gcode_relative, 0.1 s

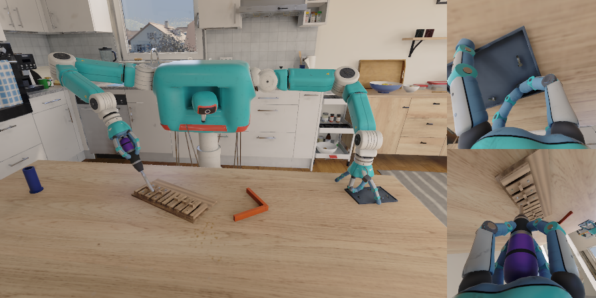R 389 -206 172, 24 49 -84, 5 85 52, 29, tips 0 -21 123, 20 0 122, 0 21 122, -21 0 122. L 294 631 4, 0 0 -100, 57 -83 0, 0, tips 0 5 110, 87 0 115, 0 -6 110, -88 0 115. Base. Camera 1140 234 535, -91 -12 -40, -13 99 -2

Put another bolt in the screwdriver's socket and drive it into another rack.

T1 G91 G1 X0.0 Y0.0 Z0.0 A0.0 B0.0 C0.0 S13.7
T2 G91 G1 X-0.1 Y0.0 Z2.0 A0.0 B0.0 C0.0 S0.2
T2 M100 (index) -1.8 0.0 1.5
T2 M100 (middle) 0.0 1.1 -1.0
T2 M100 (ring) 1.3 0.0 0.8
